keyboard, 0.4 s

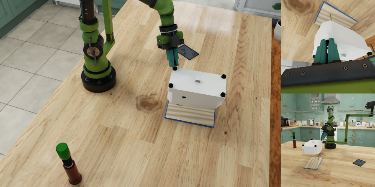R 136 687 792, 19 89 -40, 90 0 43, 8. Camera 904, 0 74 67, 100 0 0

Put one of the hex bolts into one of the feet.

> z15
